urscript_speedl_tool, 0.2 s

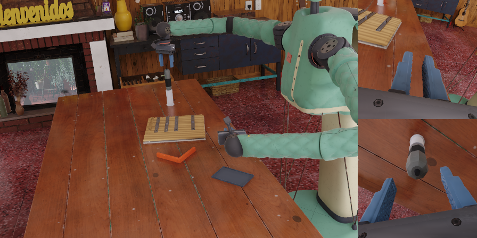R -124 643 2344, 0 100 -1, -83 0 56, 62. L 154 745 1582, -2 15 99, 100 0 2, 15. Camera 1659, -3 39 92, 100 8 0

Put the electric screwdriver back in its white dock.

speedl(in_tool([0.001, 0.001, -0.109, 0.00, 0.00, 0.00]), a=5) # right
rq_move(112) # right
speedl(in_tool([0.000, 0.000, 0.000, 0.00, 0.00, 0.00]), a=5) # left
rq_move(220) # left
